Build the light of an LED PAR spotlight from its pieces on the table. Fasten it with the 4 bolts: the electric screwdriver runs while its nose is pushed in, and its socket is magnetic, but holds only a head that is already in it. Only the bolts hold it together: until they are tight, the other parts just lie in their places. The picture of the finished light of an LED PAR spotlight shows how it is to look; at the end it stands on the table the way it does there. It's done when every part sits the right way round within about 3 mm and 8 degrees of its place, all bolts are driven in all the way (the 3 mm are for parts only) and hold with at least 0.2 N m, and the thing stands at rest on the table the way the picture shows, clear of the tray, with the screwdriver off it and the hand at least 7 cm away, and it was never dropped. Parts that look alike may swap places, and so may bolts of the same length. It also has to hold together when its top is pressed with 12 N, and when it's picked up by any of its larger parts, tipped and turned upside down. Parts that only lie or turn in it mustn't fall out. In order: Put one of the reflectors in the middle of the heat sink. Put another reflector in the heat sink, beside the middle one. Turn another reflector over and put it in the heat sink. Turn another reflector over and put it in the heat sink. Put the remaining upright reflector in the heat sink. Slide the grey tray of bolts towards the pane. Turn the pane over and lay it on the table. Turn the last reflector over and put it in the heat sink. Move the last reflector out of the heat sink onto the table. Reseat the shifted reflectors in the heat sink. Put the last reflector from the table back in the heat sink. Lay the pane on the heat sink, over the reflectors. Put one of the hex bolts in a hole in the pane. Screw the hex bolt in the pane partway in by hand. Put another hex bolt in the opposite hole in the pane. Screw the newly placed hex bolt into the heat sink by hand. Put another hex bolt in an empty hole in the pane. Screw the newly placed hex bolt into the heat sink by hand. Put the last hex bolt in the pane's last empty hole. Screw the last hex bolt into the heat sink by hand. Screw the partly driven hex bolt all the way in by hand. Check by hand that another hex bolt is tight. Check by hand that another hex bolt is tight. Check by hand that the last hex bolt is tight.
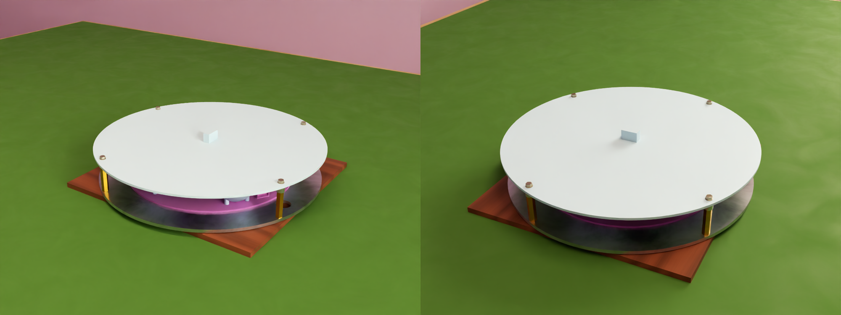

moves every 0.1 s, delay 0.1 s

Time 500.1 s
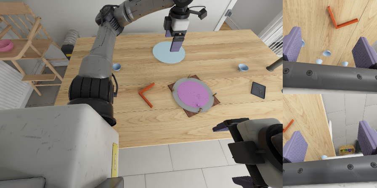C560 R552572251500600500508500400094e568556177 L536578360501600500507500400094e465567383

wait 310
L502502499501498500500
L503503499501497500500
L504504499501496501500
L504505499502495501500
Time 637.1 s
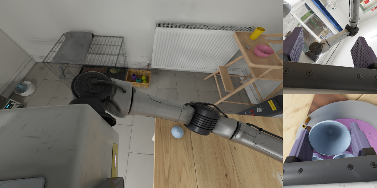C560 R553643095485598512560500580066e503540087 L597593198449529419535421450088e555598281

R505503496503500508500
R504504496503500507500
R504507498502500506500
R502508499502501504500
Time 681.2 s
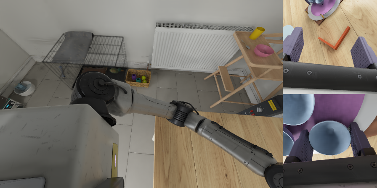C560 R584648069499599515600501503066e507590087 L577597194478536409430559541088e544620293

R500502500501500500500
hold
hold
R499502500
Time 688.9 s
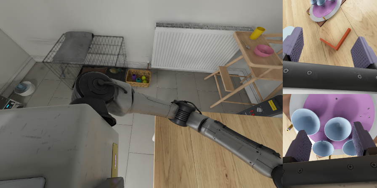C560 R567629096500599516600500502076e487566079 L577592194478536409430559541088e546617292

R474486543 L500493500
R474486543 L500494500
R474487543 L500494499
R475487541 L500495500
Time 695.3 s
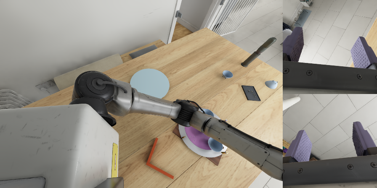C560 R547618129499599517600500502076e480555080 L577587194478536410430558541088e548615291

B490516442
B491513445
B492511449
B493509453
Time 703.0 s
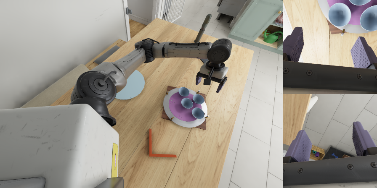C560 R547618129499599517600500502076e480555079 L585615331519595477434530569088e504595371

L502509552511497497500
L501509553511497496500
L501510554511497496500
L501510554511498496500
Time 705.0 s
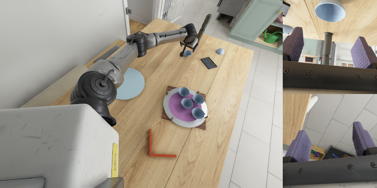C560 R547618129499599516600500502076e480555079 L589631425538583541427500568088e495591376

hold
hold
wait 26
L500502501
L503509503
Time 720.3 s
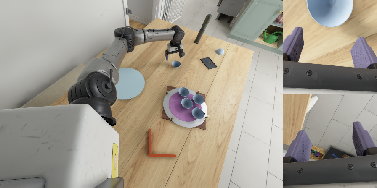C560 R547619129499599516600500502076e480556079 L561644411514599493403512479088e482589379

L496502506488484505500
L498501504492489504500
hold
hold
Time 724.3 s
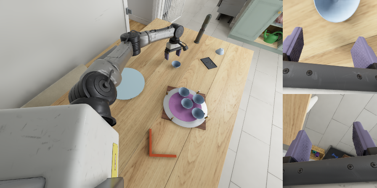C560 R547619129499599516600500502076e480556079 L560644411509598480407501463088e487591378

L510500476501523501500
L512501473502525501500
L510503475502524501500
L508508481501519501500
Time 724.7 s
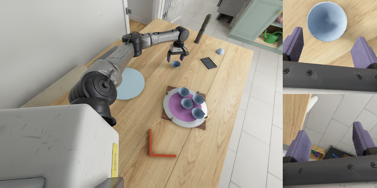C560 R547619129499599516600500502076e480556079 L564645401501598481400500496088e490593377

L506512487500512500500
L503513492500506500500
L500510497500503500500
L500507500
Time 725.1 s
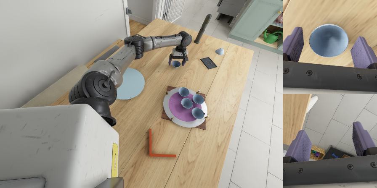C560 R547619129499599516600500502076e480556080 L566650397498598481400500508088e492595376

L501505500
L501505500
L500504500500500500467
L499503500
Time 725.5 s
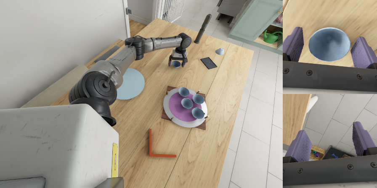C560 R547619129499599516600500502076e480556079 L566652397498598481400500509088e492596375

hold
hold
hold
hold
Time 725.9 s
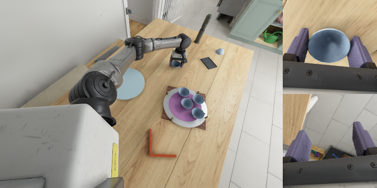C560 R547619129499599516600500502076e480556079 L566652397498598481400500509067e492596375

hold
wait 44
L500497500
L500488500e498491504
L499478497501501500500
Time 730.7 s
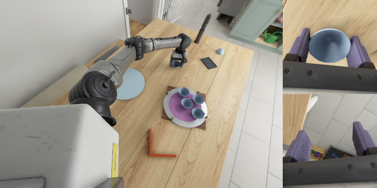C560 R547619129499599516600500502076e480556080 L566651397498598481400500509066e492595376

L498469489501506500500
L495467478500511500500
L492473466500516500500
L489480457500520500500
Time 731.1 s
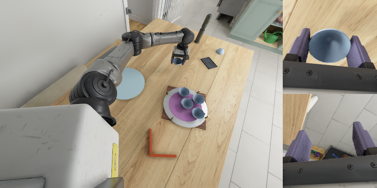C560 R547618129499599516600500502076e480555079 L564638391497598483402500519066e486588379

L488485453500523500500
L488485453500523500500
L489485454500523500500
L489486454500523500500
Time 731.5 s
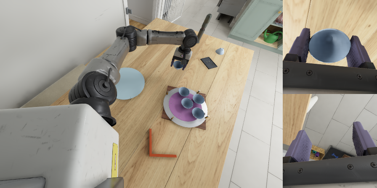C560 R547618129499599516600500502076e480555080 L559632372492599486413500549066e481585380

L489491453499523500500
L489497452499523500500
L489504451499523501500
L489508450499522501500
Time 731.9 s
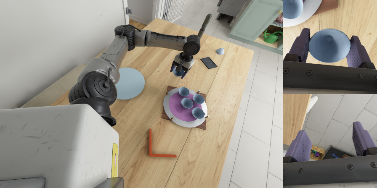C560 R547618129499599516600500502076e480555079 L554628353488599489433500574066e482586380

L490509450498522501500
L491508452498522501500
L492507456499520501500
L493508463499517501500
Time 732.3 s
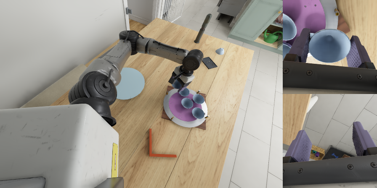C560 R547618129499599516600500502076e480555079 L550632333484598492460501591066e488593377

L495508473499512501500
L497508483499508501500
L498508490500505500500
L498507494500503500500
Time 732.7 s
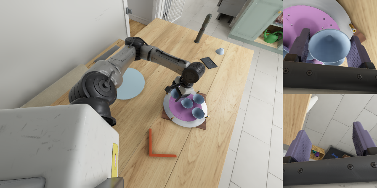C560 R547618129499599516600500502076e480555079 L548635323482598494475501597066e492597375

L498506497
L499505500
L500504501
L500503500
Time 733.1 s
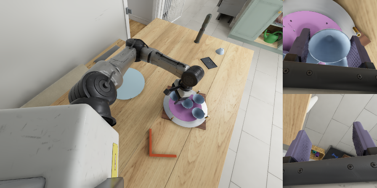C560 R547618129499599516600500502076e480555079 L547638322482598495477501597066e492598374

hold
hold
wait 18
L501503500500501502500
L501508500501501505500
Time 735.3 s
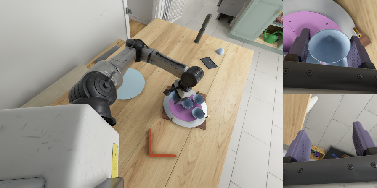C560 R547618129499599516600500502076e480555080 L547638322481598495477501597066e492599374

L500512500503502508500e510505494
L500514500503501508500
L500514500503501507500e510503496
L500514500502501506500
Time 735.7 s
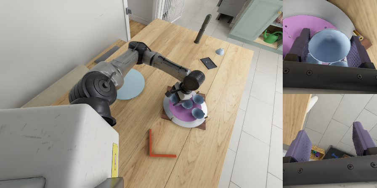C560 R547619129499599516600500502076e480556079 L548644322471596498479495598066e496602372

L500510500501500504500e507501498
L500507500500500502500
L500504500
L500503500
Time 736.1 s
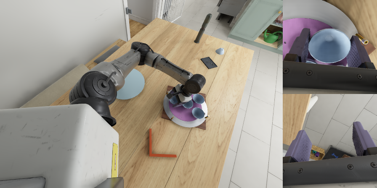C560 R547618129499599516600500502076e480555080 L547647322466594500480493598066e498601371

hold
L501501501
L501502500
L501502498
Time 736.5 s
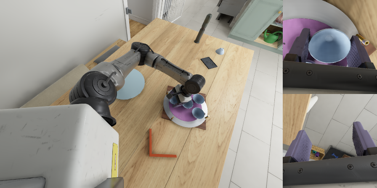C560 R547618129499599516600500502076e480555080 L548647322466594499480493598066e498601371

hold
L501502500
L501502500500500500500
L501502498
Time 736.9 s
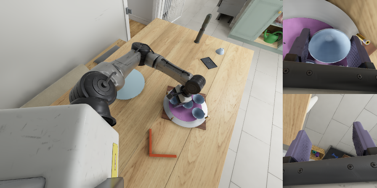C560 R547618129499599516600500502076e480555080 L548647322466594500480493598066e498601371

hold
L502501500
hold
L501501499
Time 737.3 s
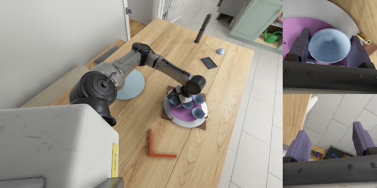C560 R547618129499599516600500502076e480555080 L548648322466594500480493598066e499602371

L501501499500500499500
L500501500500500498500
L500502501499500496500
L499502501498500494500
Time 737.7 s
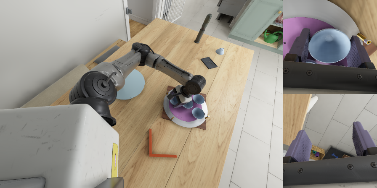C560 R547618129499599516600500502076e480555079 L548648322467595500479493598066e498601371

L499502500498500492500
L499502500498499492500
L499501500498497493500
L499501500498496494500
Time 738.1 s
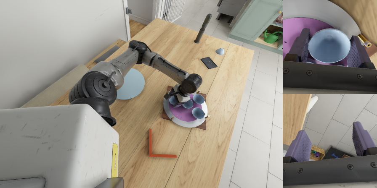C560 R547618130499599517600500502076e480555079 L548648322477597496478498598066e493599374

L499501500499500495500
L499501501499505497500
L500501501500505499500
L500501500500499500500
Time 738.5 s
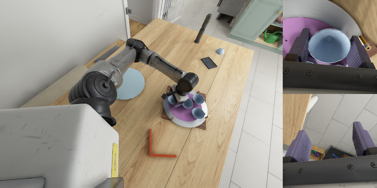C560 R547618129499599516600500502076e480555080 L547649322483598495479502598066e491598375

L500501500500498500500
L500502500500501500500
L500502500501502501500
hold
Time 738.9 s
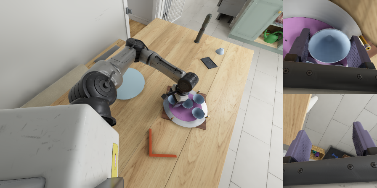C560 R547618129499599516600500502076e480555079 L547649322483598495479501598066e491599374

L500502501500500501500
hold
hold
hold
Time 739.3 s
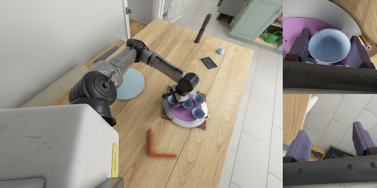C560 R547618129499599516600500502076e480555080 L547649322482598495479501598066e492599374

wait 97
L500502501501500500514
L500502501501500500510
L500502501500501500500
hold
hold
hold
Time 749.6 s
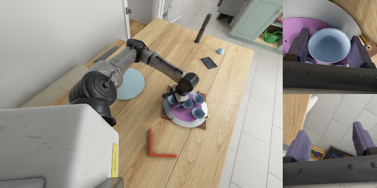C560 R547618129499599516600500502076e480555079 L547649322481598495479501598076e492599374

hold
L499492500
L498482502501499500500
L494473511503495500500
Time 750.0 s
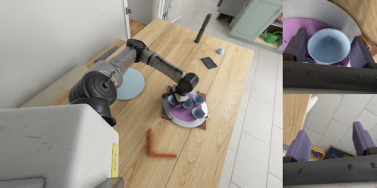C560 R547618129499599516600500502076e480555080 L547647322482598495479501598076e491597375

L488470522506491501500
L481475534509487502500
L476484542511484502500
L473490545511482502500
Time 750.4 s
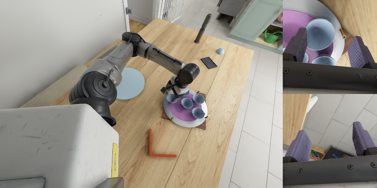C560 R547618129499599517600500502076e480555080 L541636333480598502465491593076e483587380

L472491545511481502500
L473491544512482502500
L473492544512482503500
L473492545512482503500
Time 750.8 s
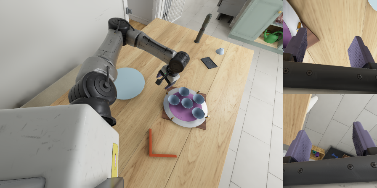C560 R547618129499599517600500502076e480555079 L530633351476596513443475578076e469573383

L472491546512482502500
L473491545512482502500
L473490544512482502500
L474490544512481502500
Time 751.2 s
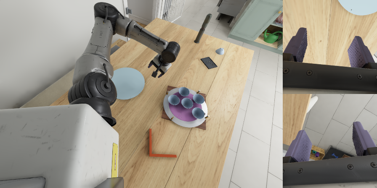C560 R547618129499599517600500502076e480555079 L519629370468592521426462555076e459560383

L474489545513482502500
L473491545513482502500
L473494545513483501500
L473498545514484499500e488486496
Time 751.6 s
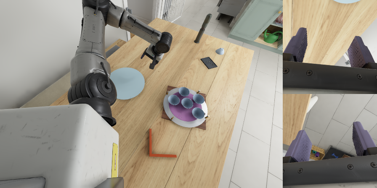C560 R547618129499599517600500502076e480555079 L508625388459587528416453526076e452550380

L474501545515485497500
L474502544516486496500
L472502543517486496500
L472502543517486496500
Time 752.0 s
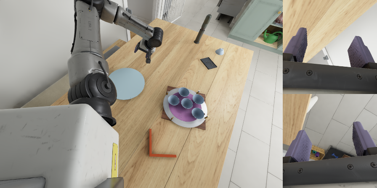C560 R547619130499599517600500502076e480556079 L497627407456582537411454497076e448546379

L472504544517487496500
L473504545517487496500
L474503546517487495500
L474503546517487495500
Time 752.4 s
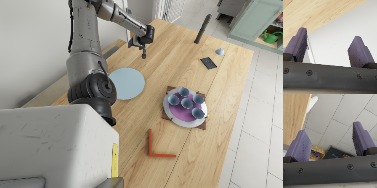C560 R547619129499599516600500502076e480556080 L486628426452575546412463469076e448545379

L474504546517487496500e502511503
L474503545517487496500
L474503544517487495500
L473503544517487495500
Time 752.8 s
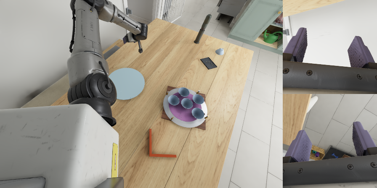C560 R547619129499599516600500502076e480556080 L475629445447566554419479446076e449550380

L473503541516487496500
L478502534513489497500
L484502526510492497500
L493502515506496498500
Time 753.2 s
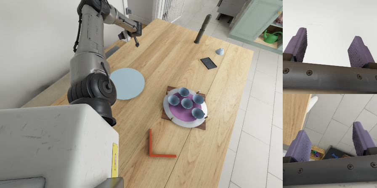C560 R547619129499599516600500502076e480556079 L465630461441558556429496430076e453556382

hold
L501501500
hold
L500500500
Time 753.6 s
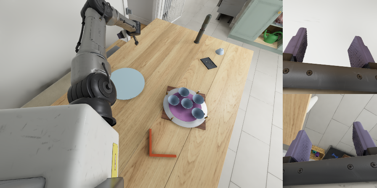C560 R547619129499599516600500502076e480556079 L463630464440556557431500428076e454557382

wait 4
B501499499
B505495491
B514488478
B525480462
B535473449
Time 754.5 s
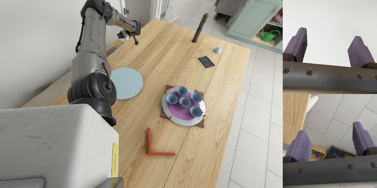C560 R547619130499599517600501502076e480556078 L463630464440556557431499428076e458557381

B543469437
B550467430
B554467426
B557469424
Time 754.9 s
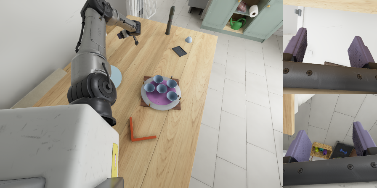C560 R547619130499599517600500502076e479555078 L463630464440556557431500428076e461557380

B557474426
B553479432
B546484443
B537490454
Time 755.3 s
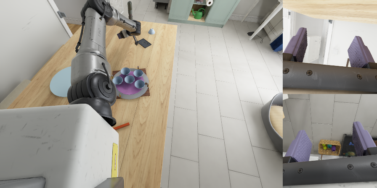C560 R548619130500599517600500502076e480556079 L464630464440556557431500428076e459558381

B526494468
B513497483
hold
hold
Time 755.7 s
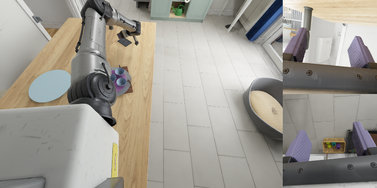C560 R548619129500599516600500502076e480556080 L464630464440556557431499428076e453557382

hold
hold
hold
hold
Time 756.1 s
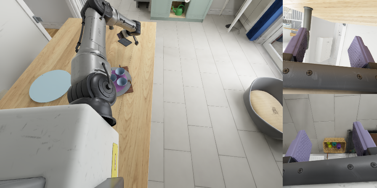C560 R547619129499599516600500502076e480556080 L463630464440556557431500428076e454557382

hold
hold
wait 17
L500501500500500500518
L501507500
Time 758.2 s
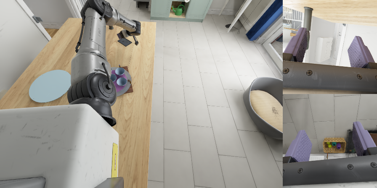C560 R547619129499599516600500502076e480556079 L463630464440556557431500428076e454557382

L501514500
L502517500
L502517500
L502511500
